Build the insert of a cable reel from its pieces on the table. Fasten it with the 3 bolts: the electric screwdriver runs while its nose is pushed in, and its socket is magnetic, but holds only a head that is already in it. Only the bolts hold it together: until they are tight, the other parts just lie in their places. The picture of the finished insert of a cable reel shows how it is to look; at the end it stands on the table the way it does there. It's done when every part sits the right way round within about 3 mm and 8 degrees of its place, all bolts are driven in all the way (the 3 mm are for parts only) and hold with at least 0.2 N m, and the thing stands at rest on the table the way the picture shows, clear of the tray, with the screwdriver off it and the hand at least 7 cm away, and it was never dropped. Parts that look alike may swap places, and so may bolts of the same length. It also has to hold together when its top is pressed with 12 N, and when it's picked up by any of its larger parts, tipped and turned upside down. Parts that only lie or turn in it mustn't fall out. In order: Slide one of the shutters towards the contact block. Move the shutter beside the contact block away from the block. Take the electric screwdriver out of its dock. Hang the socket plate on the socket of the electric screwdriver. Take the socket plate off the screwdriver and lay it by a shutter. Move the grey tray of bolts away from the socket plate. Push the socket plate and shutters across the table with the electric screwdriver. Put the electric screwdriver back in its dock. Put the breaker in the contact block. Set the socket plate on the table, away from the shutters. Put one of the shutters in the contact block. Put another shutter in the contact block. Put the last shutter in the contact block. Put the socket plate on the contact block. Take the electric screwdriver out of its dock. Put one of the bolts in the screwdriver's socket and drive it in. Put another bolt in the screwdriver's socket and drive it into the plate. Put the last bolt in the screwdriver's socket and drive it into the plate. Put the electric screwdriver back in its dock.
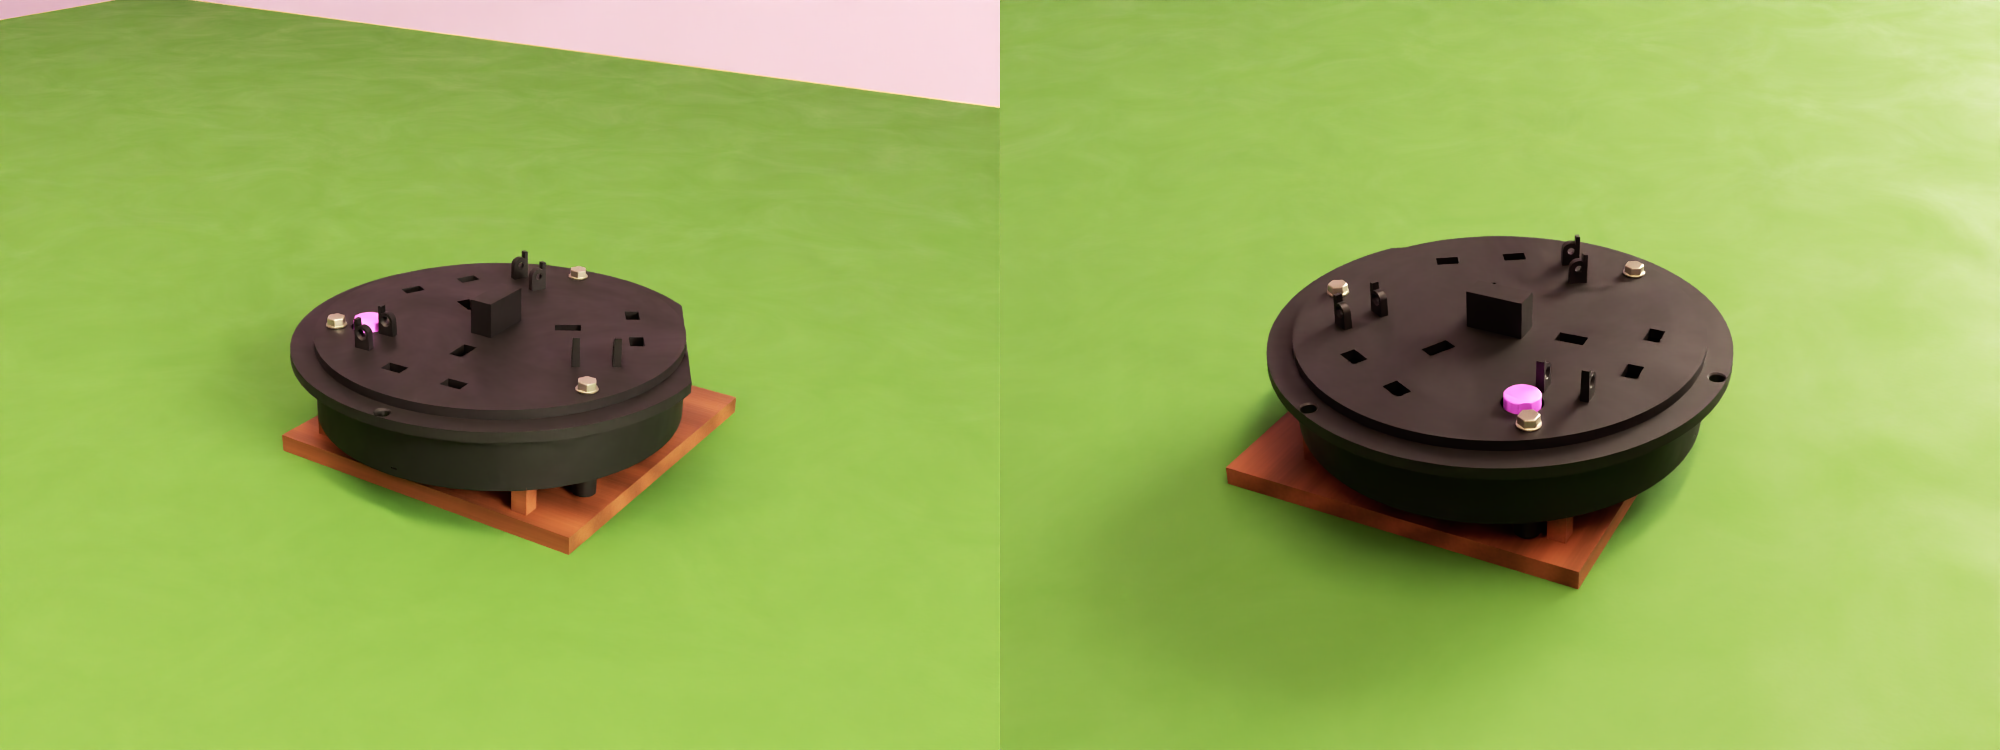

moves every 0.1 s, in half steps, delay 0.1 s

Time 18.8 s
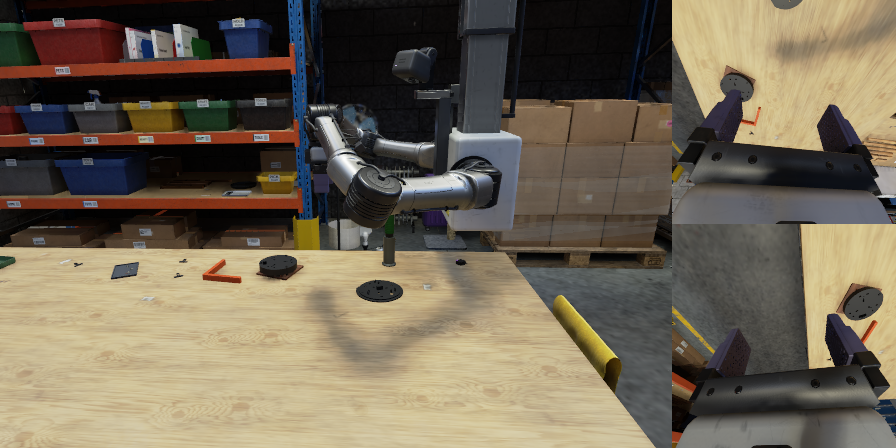C518 R494575639500600500490500401094e533564702 L489571535500600500490500401094e515561466

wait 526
B500502505
B500505514
B500508524
B500511533
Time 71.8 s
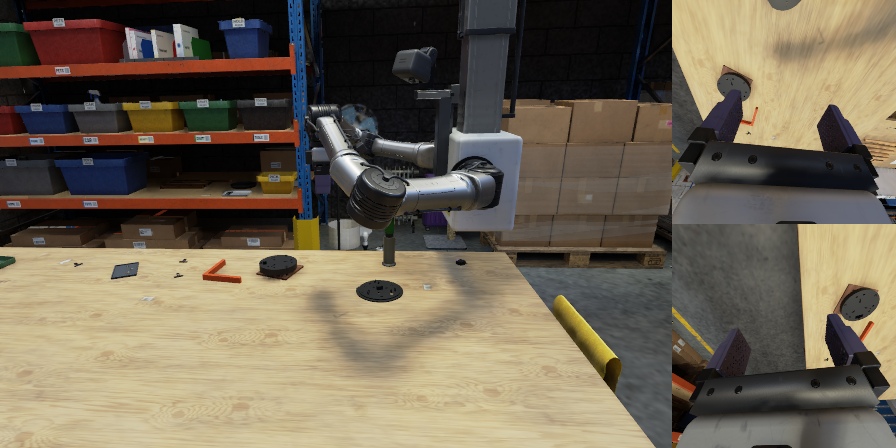C518 R492574634500600500493500400094e528564697 L491571529500600500494500400094e519561461

B501515541
B501518549
B502520557
B503523563
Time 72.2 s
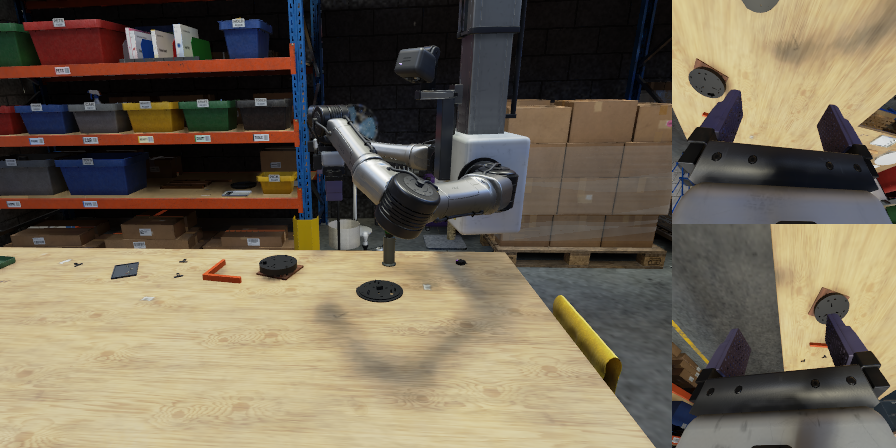C518 R485574610500600500508500400094e512564678 L498571506500600500508500400094e536561443

B505526569
B507528574
B508529578
B510529581
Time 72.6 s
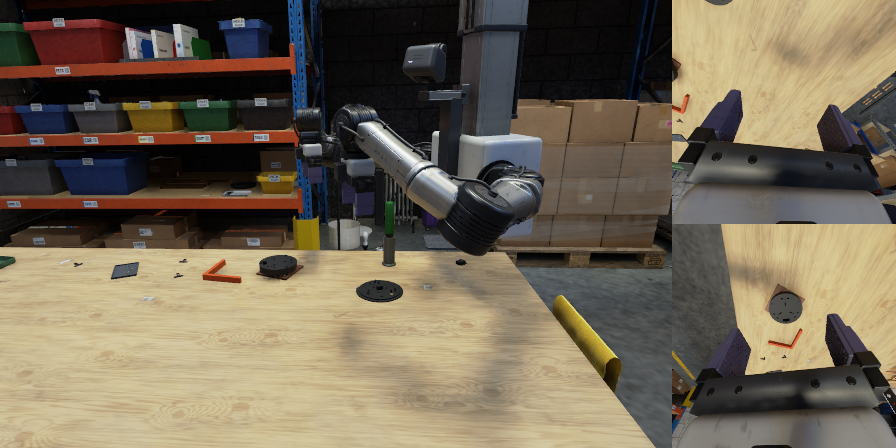C518 R478574570500600500529500404094e489564643 L513570472500600500529500404094e564561419

B512529583
B514529583
B516528582
B518526581
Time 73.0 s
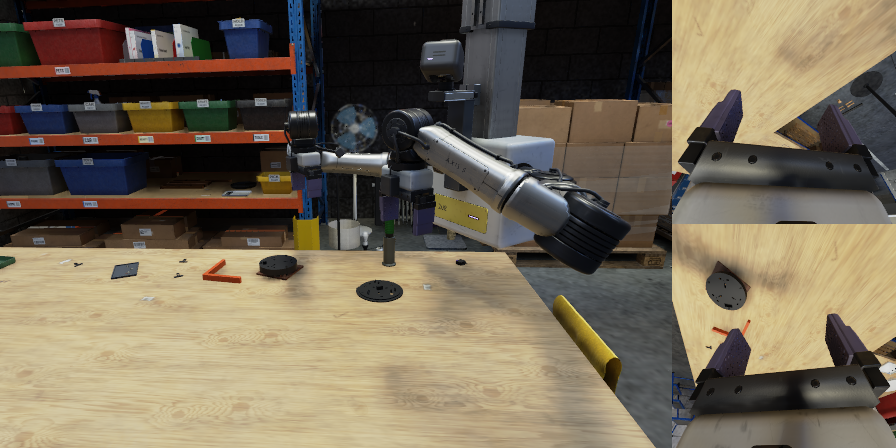C518 R477574526500600500551500414094e471564599 L536571439499600500551500414094e598561400

B518524578
B518522575
B518519570
B518516564
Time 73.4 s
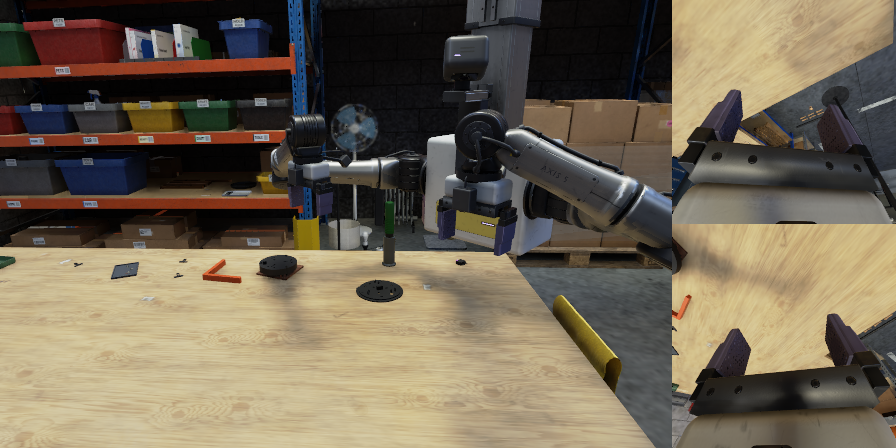C518 R484575486500600500569500428094e461564556 L560571414500600500569500428094e629561390

B516513557
B514511550
B512509543
B510507534
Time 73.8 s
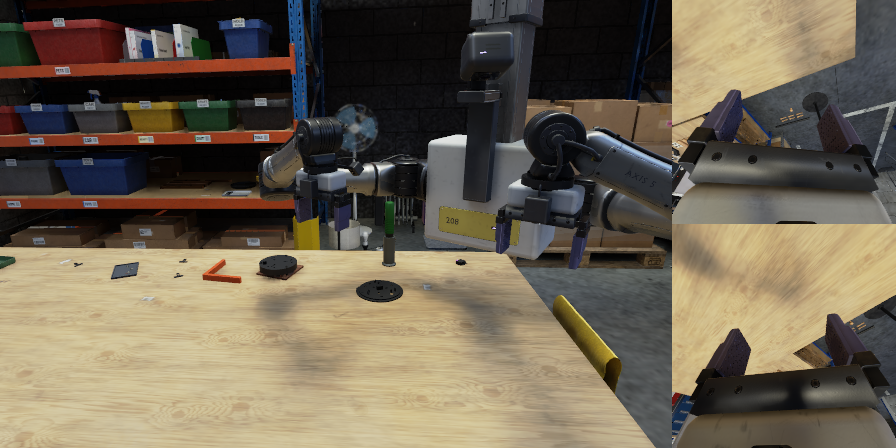C518 R491575460500600500579500439094e458564526 L578571401500600500580500439094e650561388

B507504525
B504502515
B502501507
hold
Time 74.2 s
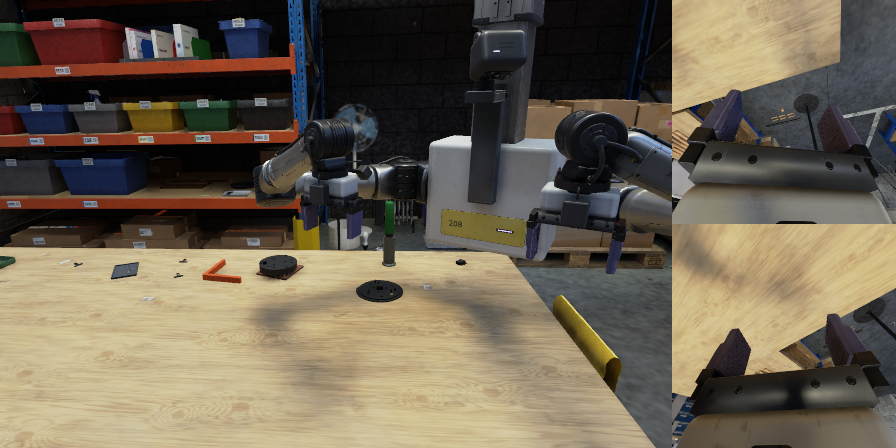C518 R494574452500600500583500444094e458564516 L584571398500600500583500444094e656561388

hold
hold
hold
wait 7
R500508500 L500510500
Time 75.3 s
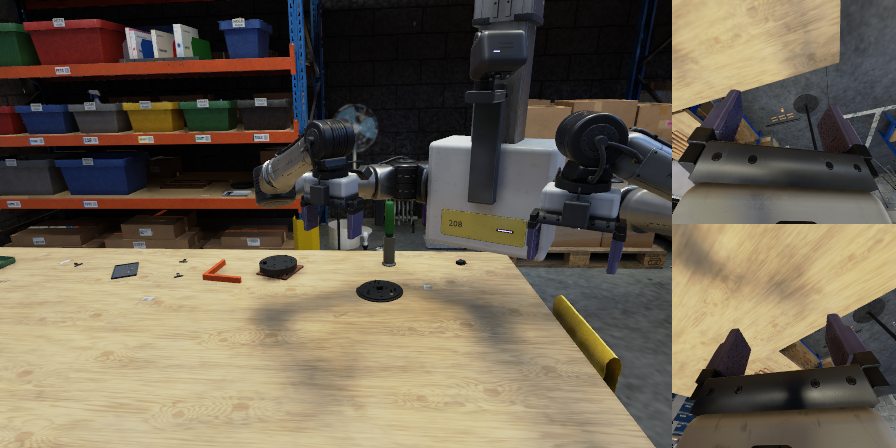C518 R494575452500600500583500444094e458564516 L584571398500600500583500444094e656561388

R500524500e500524500 L500524500e500524500
R500542500e500544500 L500540500e498542499
R500552500e501556498 L500552500e498554499
R500556500e500558500 L500556500e500558500
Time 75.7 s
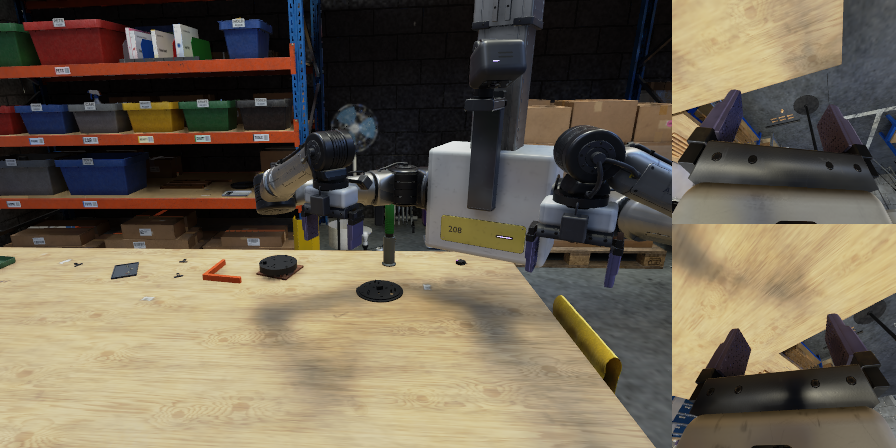C518 R494582452500600500583500443094e458572516 L584578398500600500583500444094e656568388

R500560500e500560500 L500560500e500562500
R500558500e500558500 L500556500e499558502
R500548500e500548500 L500548500e499548502
R500534500 L500534500
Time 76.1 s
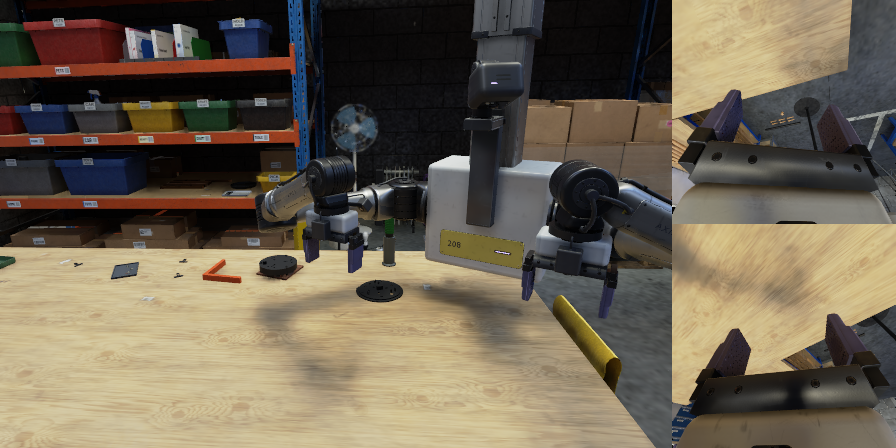C518 R494594452500600500583500444094e458584516 L584590398500600500583500444094e656580388

R500516500 L500518500
hold
L500502500
hold
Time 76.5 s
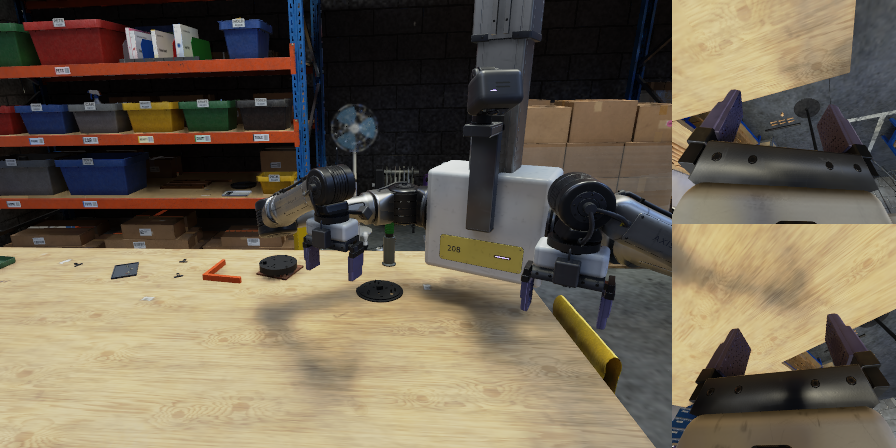C518 R494596452500600500583500444094e458585516 L584593398500600500583500444094e657582388

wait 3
L500498500
hold
L500500500
hold
L500502500
hold
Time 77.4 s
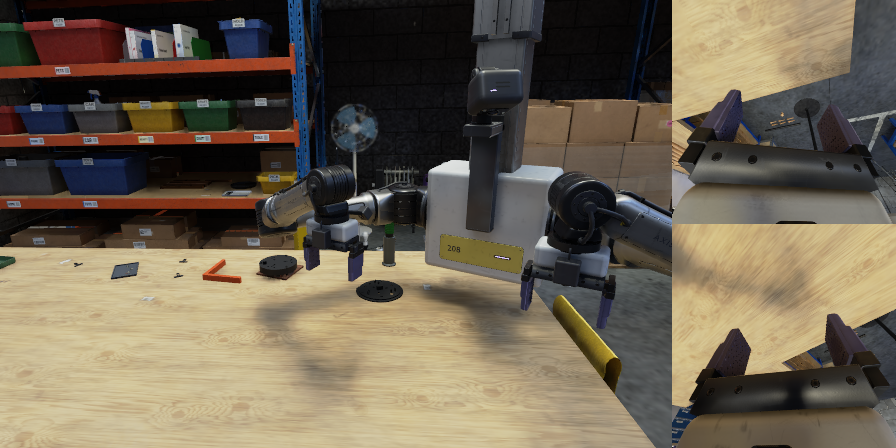C518 R494596452500600500583500444094e458585516 L584593398500600500583500444094e657582388

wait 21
R497502503500500500462
R489504510500496500500e493488519
R478506519500492500500e487476540 Le500500500
R464512534500488500500e483472562
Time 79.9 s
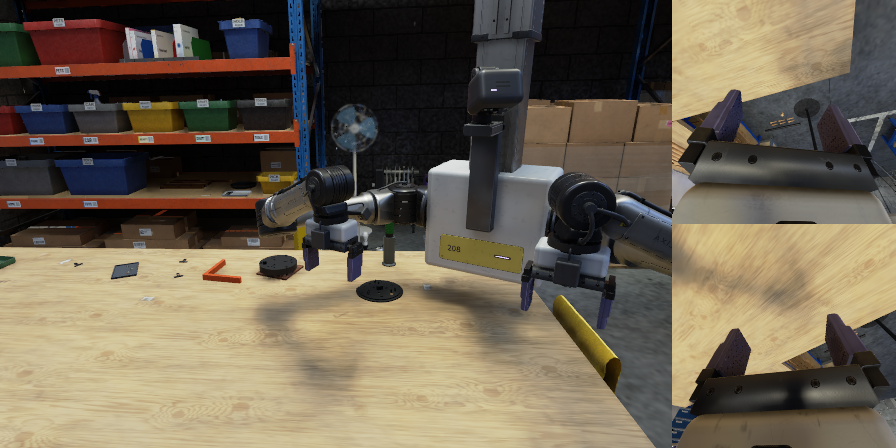C518 R493597454500600500584500445094e456582521 L584592398500600500583500444094e657581388

R450518547500486500500e483476578
R437516558500482500500e485468595
R429522564500478500500e488484600
R427520570501476498500
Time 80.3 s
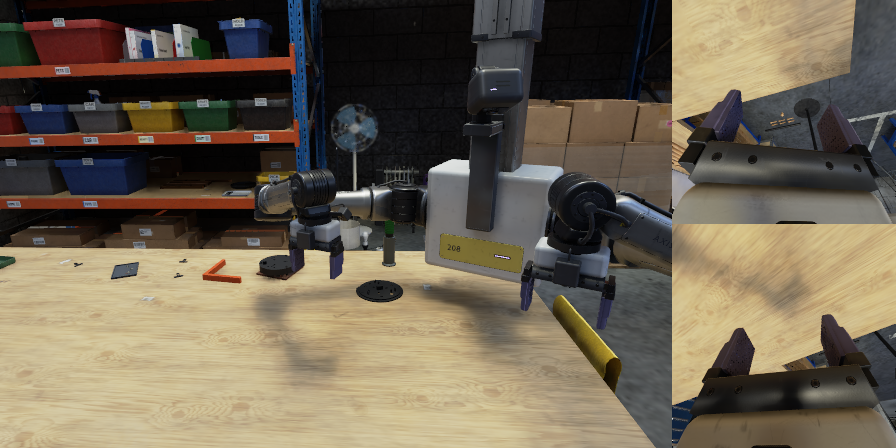C518 R482601464500600500590500455074e453578540 L584593398500600500583500444094e657582388

R429522572502476499500
R429522570502478501500
R429520570502478501500
R429522570502478501500
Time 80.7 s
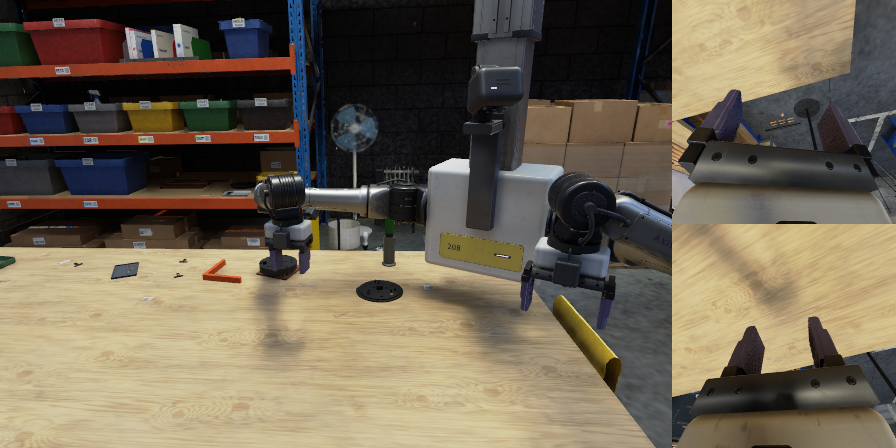C518 R466605479501600500596500472056e453582559 L584593398500600500583500444094e657582388

R428524568502476501500
R427526565504476501500
R425524565504478501500
R424524567506478500500
